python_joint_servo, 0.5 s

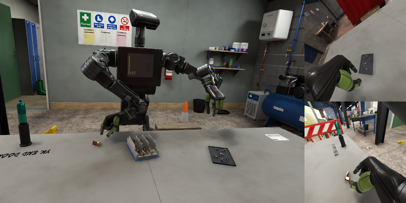R joints 85 9 -130 102 79 -108 -116, 385 -203 50, 55 -45 -70, -63 -78 1, 13, tips 15 27 125, 15 66 125, 6 44 75, -10 40 66, -21 39 60. L joints 35 63 -31 124 43 -88 57, 455 316 174, 0 -1 -100, -97 -25 0, 11, tips 15 -28 125, 15 -65 126, 6 -44 74, -10 -40 65, -22 -39 59. Torso joints 402. Base. Camera 1237 -176 441, -94 22 -25, 21 98 6
right.servo_j([1.490, 0.160, -2.271, 1.781, 1.379, -1.881, -2.023])
right.gripper.move(0.013)
right.move_thumb(0.015, 0.027, 0.125)
right.move_index(0.015, 0.066, 0.125)
right.move_middle(0.006, 0.044, 0.075)
right.move_ring(-0.010, 0.040, 0.066)
right.move_little(-0.021, 0.039, 0.060)
left.servo_j([0.617, 1.095, -0.544, 2.171, 0.757, -1.544, 0.994])
left.gripper.move(0.011)
left.move_thumb(0.015, -0.028, 0.125)
left.move_index(0.015, -0.065, 0.126)
left.move_middle(0.006, -0.044, 0.074)
left.move_ring(-0.010, -0.040, 0.065)
left.move_little(-0.022, -0.039, 0.059)
torso.move(0.402)
base.move(0.000, 0.000, 0.000)

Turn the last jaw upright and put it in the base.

right.servo_j([1.467, 0.186, -2.309, 1.722, 1.316, -1.828, -2.072])
right.move_index(0.016, 0.067, 0.125)
right.move_ring(-0.011, 0.040, 0.066)
left.move_index(0.015, -0.066, 0.125)
left.move_ring(-0.010, -0.040, 0.066)
left.move_little(-0.021, -0.039, 0.059)
